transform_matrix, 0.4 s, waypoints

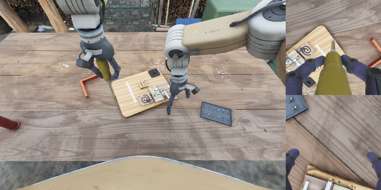R 368 -175 76, -24 -20 -95, -65 76 0, 120, tips 0 -69 146, 0 68 147. L 384 124 254, 0 2 -100, 19 98 1, 22, tips 0 19 146, 0 -20 146. Base. Head 0 57. Camera 93 -6 579, 54 0 -84, 0 -100 0
right matrix: -0.726 -0.646 -0.236 0.368 -0.615 0.764 -0.197 -0.175 0.307 0.002 -0.952 0.076; gripper: 0.120; thumb: 0.000 -0.069 0.146; index: 0.000 0.068 0.147
left matrix: -0.982 0.189 -0.005 0.384 0.189 0.982 0.016 0.124 0.007 0.015 -1.000 0.254; gripper: 0.022; thumb: 0.000 0.019 0.146; index: 0.000 -0.020 0.146
base: 0.000 0.000 0.000
head: -0.002 0.994

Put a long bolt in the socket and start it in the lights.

right matrix: -0.725 -0.646 -0.237 0.368 -0.614 0.763 -0.202 -0.167 0.312 -0.001 -0.950 0.078
left matrix: -0.982 0.189 -0.005 0.384 0.189 0.982 0.011 0.133 0.007 0.009 -1.000 0.254; gripper: 0.007; thumb: 0.000 -0.012 0.130; index: 0.000 0.023 0.120
base: 0.000 -0.032 -0.024
head: -0.012 0.993
